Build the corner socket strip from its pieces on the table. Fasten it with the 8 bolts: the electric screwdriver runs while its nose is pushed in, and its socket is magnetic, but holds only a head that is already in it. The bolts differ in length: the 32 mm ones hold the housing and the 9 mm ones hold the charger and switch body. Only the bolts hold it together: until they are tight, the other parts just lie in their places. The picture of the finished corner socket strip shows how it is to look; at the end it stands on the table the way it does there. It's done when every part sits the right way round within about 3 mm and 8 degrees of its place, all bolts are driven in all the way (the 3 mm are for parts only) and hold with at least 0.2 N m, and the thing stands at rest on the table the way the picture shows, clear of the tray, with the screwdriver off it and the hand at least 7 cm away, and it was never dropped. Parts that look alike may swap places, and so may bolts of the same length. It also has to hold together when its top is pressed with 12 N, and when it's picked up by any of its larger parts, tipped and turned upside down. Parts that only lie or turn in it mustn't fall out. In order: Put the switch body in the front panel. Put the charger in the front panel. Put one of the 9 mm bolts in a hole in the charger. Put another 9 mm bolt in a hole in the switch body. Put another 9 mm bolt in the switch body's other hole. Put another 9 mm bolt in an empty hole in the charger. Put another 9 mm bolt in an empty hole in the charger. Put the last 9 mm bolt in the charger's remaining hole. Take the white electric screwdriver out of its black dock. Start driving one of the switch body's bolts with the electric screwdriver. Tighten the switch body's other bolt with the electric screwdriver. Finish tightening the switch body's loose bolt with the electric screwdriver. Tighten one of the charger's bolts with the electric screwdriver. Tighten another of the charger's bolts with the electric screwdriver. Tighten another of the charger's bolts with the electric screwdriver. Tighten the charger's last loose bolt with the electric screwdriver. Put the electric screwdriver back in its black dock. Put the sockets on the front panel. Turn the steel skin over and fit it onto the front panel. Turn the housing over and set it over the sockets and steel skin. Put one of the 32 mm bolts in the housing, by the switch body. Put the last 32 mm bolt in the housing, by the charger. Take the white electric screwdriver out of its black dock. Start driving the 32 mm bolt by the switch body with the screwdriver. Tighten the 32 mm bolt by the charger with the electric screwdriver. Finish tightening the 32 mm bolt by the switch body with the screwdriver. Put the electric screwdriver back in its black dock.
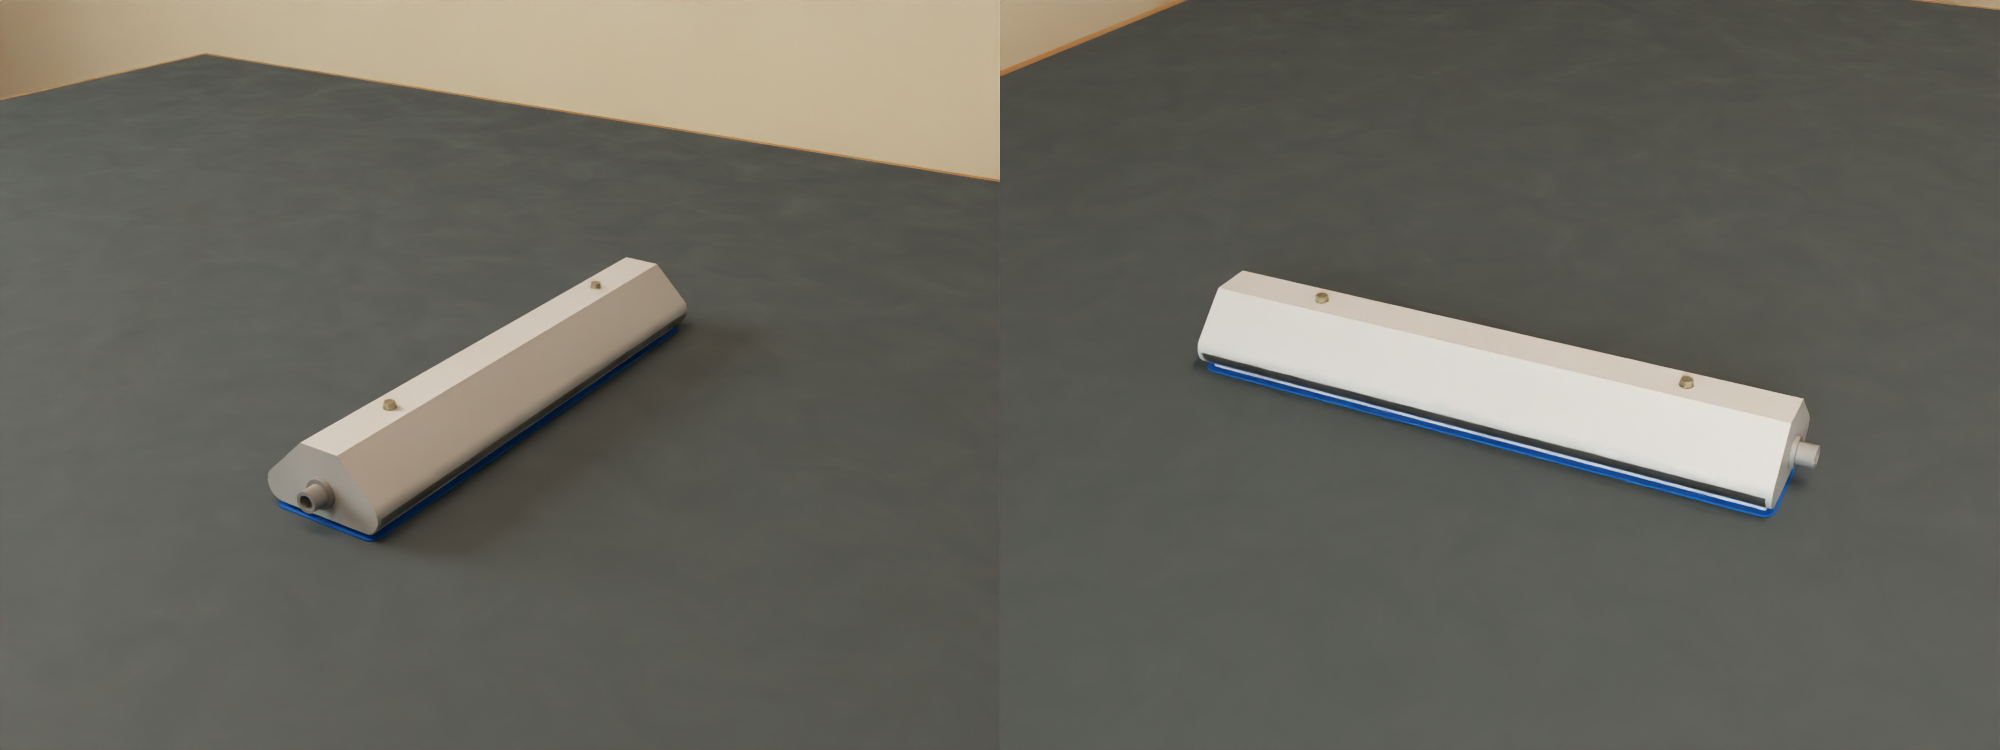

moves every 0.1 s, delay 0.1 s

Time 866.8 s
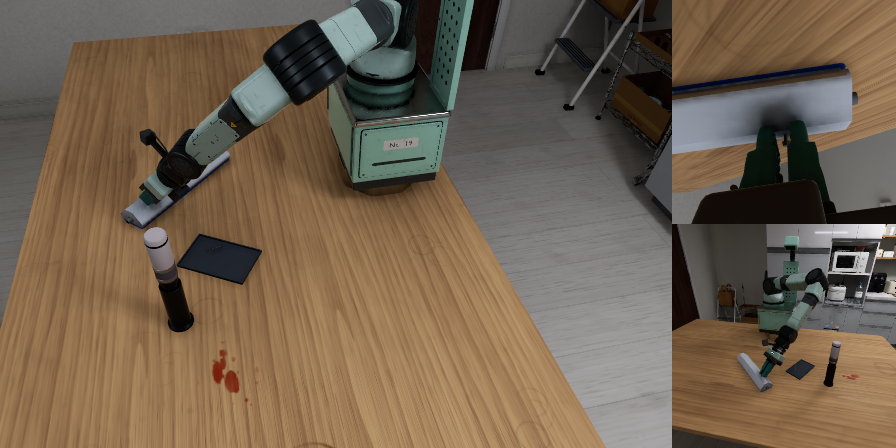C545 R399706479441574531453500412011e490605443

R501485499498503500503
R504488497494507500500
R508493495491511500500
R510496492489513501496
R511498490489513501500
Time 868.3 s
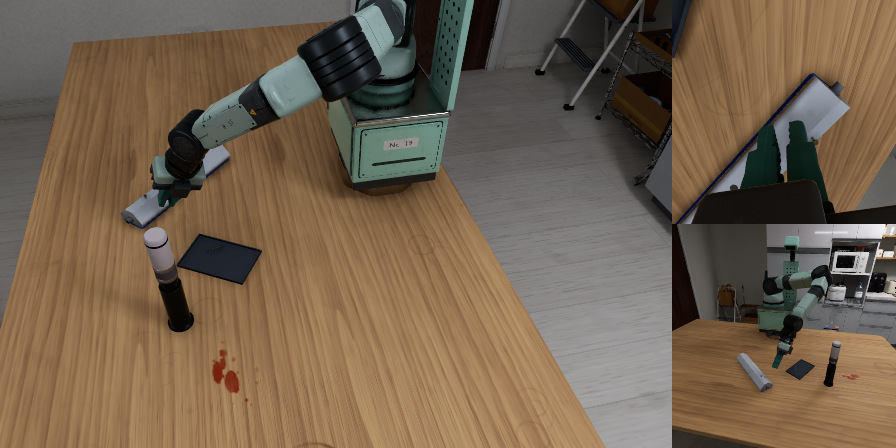C545 R413700469456588520413465465010e503601439

R510501491488514501500
R511501492488514500500
R511500493488514500500
R512500493488514500500
R511500492488514500500
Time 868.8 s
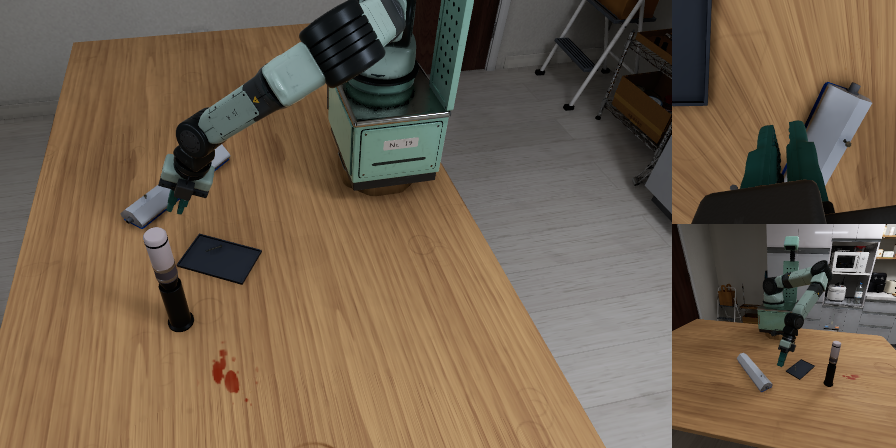C545 R419700464459591512409459497010e504595440

R510501492489513500500
R510502493488513500500e503494501
R511502493488514500500
R511502493488514500500
R510502493489513501500
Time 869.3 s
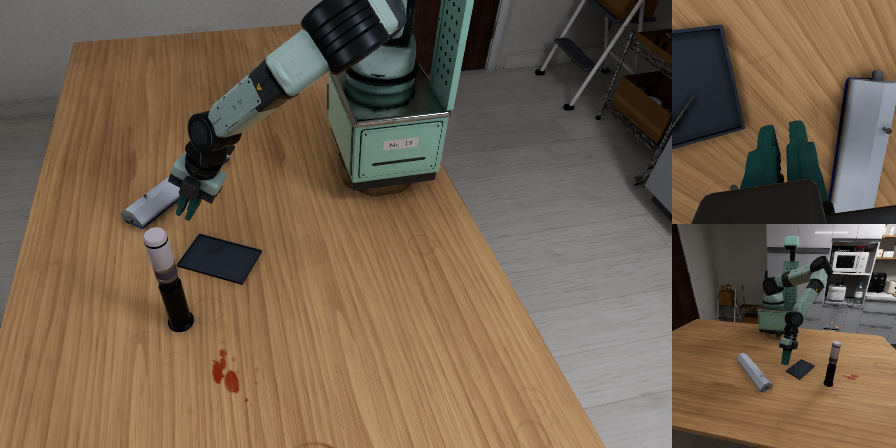C545 R425701460460592502412462529010e505591441

R510502494489514500500
R510502493488514500500
R511502494488514500500e509503497
R511502493488513500500
R510501494488513501500
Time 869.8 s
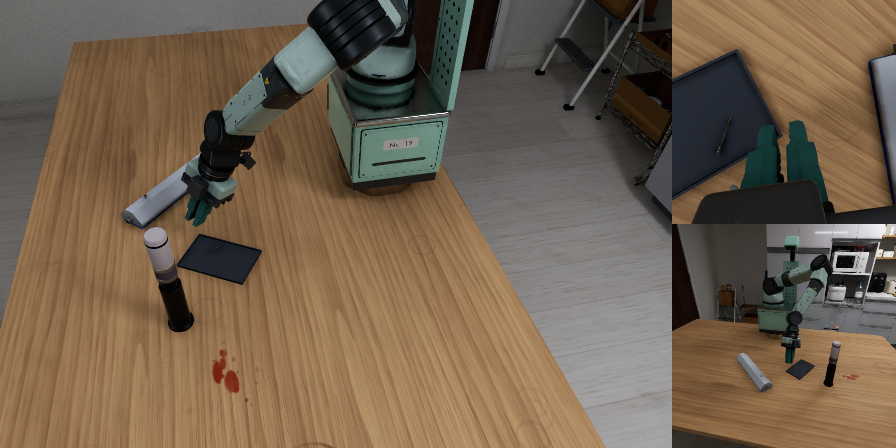C545 R430702456459591492424471558010e507590441

R509502494488514501500
R510502494488514500500
R510502495488514500500
R510501495489513500500
R509501495490512500500
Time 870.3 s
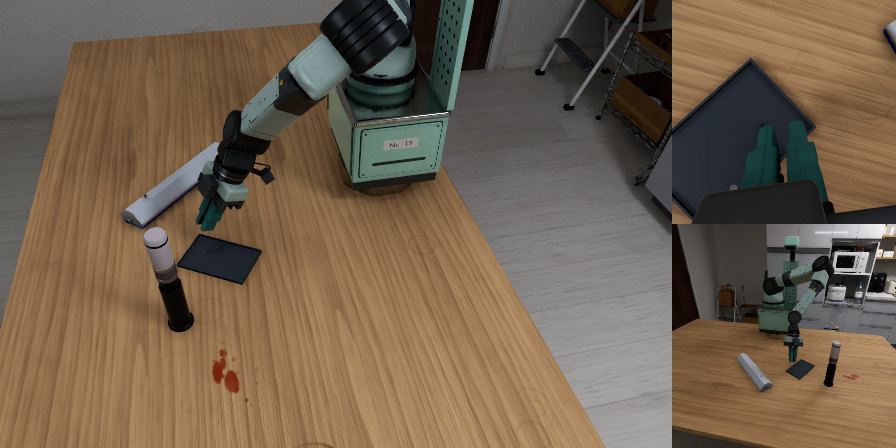C545 R435703453455587483443486581010e512591440

R508502494490511500500e510505496
R507502496492509500500
R505501498495506501500
R503500499497504501500
hold
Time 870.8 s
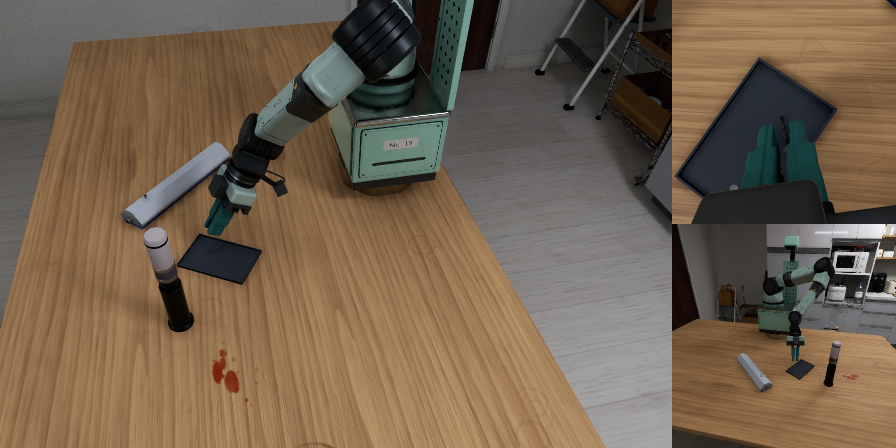C545 R439703451450584479459499591010e516592438

hold
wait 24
R500501500
R500503499499500502500
R500506499497500504500
R500510499496500507500
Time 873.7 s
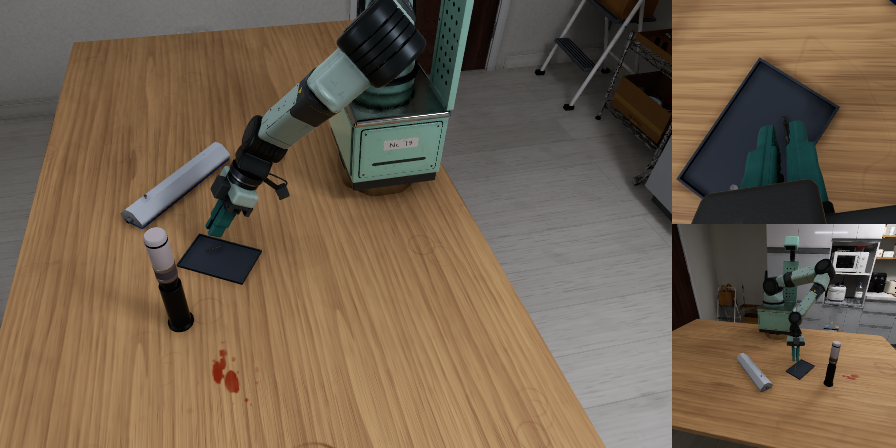C545 R440704450448583478460500592010e517594438

R500512499496500509500
R500512498496499510500
R500512498496499509500
R500511499497500506500
R501510500
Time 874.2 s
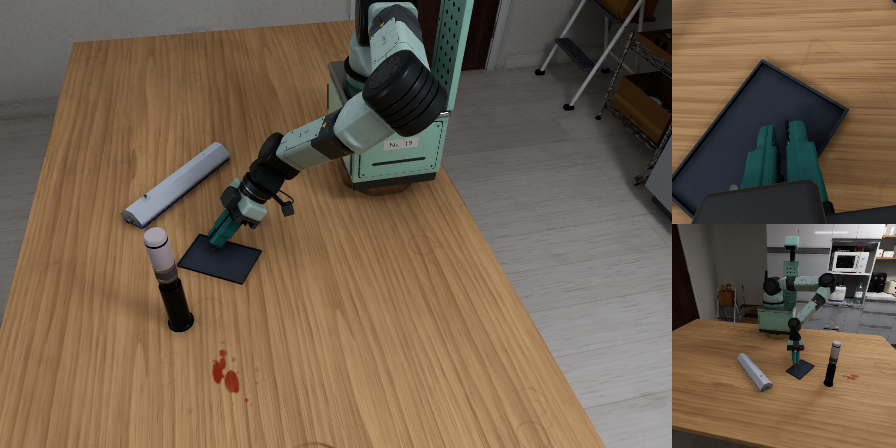C545 R440710450437572472460500591010e527613433

R501506500e506512499
hold
R500500500
hold
hold
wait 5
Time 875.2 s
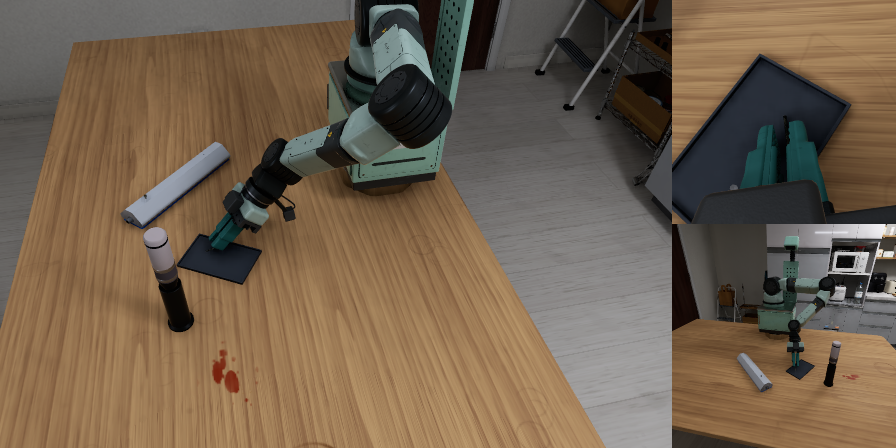C545 R440713450436571472460500592010e530618433

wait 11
R500501500500499501500
R499503501501499501500
R499503501
hold
hold
R500500500500500500490
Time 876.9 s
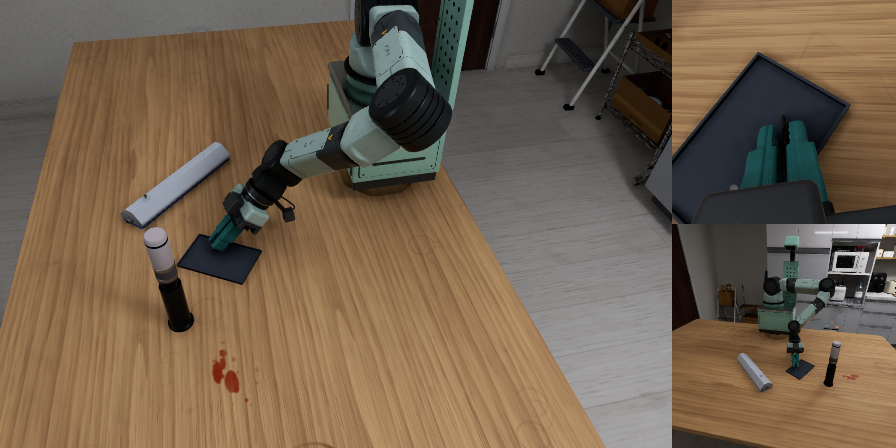C545 R440714450435571472459499591010e530620433

hold
hold
hold
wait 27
R500495501
R500487502
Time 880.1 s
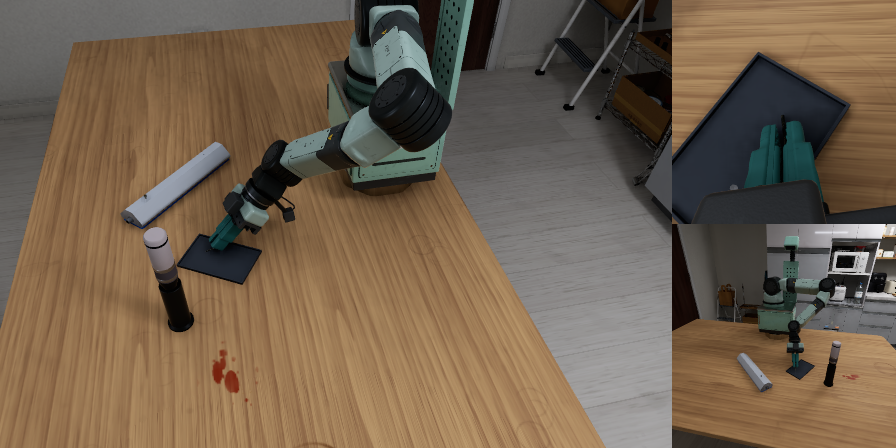C545 R440713450435571472459499591006e530620433

R497484508502503499500
R492486518505507497500
R486489528507511496500
R484491534509514495500
R483492536509515494500e469472507
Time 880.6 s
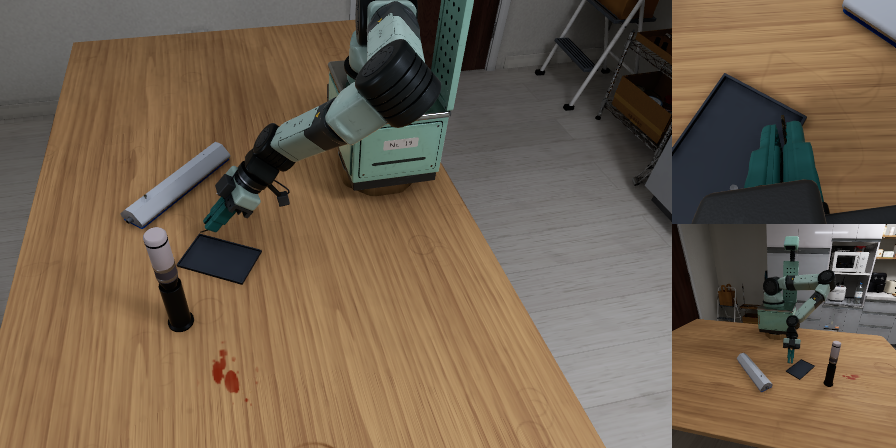C545 R435706459436575485470494595006e525609434

R483492536509515494500
R484493535509515493500
R486494535509515492500
R489494534508515491500
R493494532507514490500
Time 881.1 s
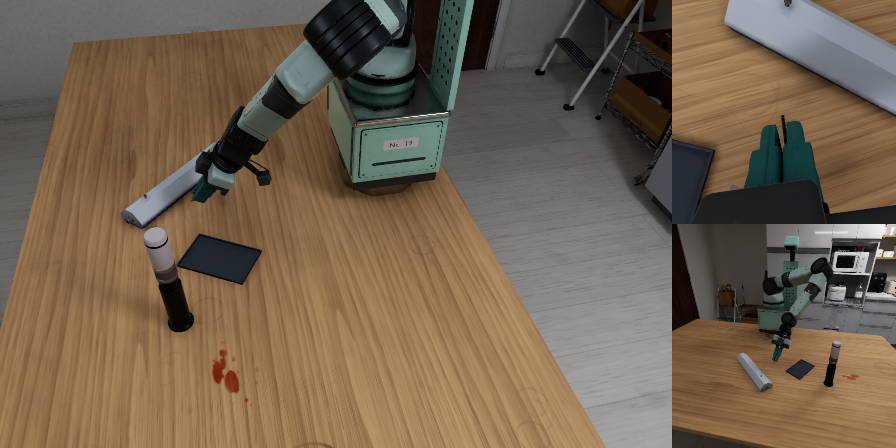C545 R427703478446583514495480598006e505593441

R496494529506514489500
R498494527505513488500
R500495525504513487500
R502496525503513487500
R503495525502513486500
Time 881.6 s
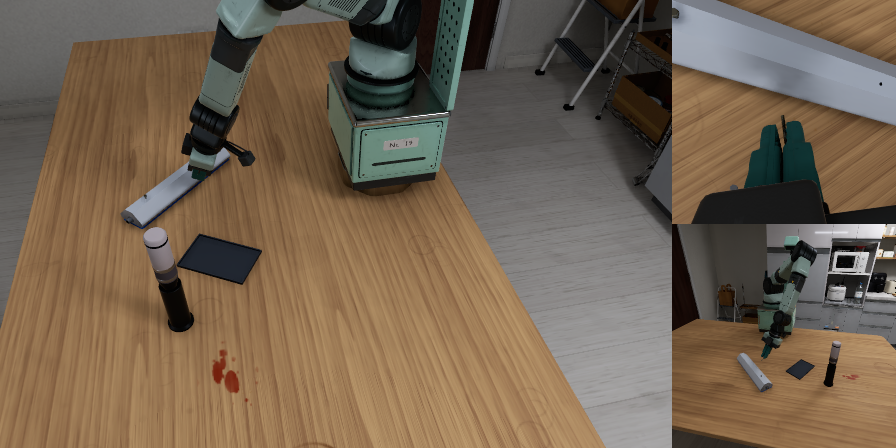C545 R426700493471590533514470594006e481575461

R504495523501512486500e462485555
R503495520499511486500
R502496517497511486500
R502497514496511485500
R502497512495511485500
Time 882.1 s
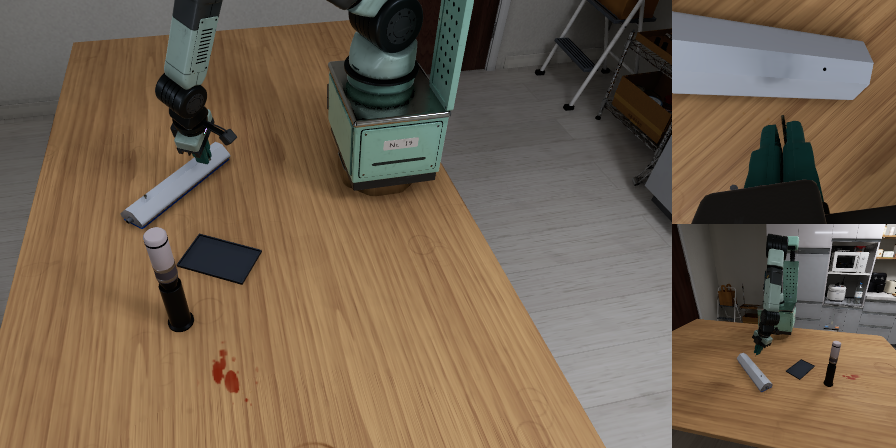C545 R428697504502594535525466590006e462569489

R501497511493510485500
R500497511492509486500
R499497511491508486500
R498498511490508487500
R496498511488508488500
